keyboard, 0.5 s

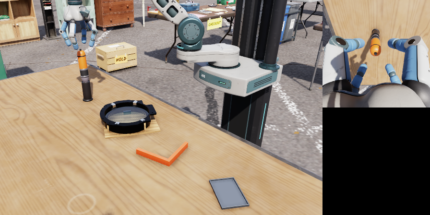R -354 319 1264, 0 100 0, -100 0 9, 80, tips 0 -49 157, 49 0 157, 0 49 157, -49 0 158. Base. Camera 1354, 0 45 89, 100 0 0

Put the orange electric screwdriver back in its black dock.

> r4 w1
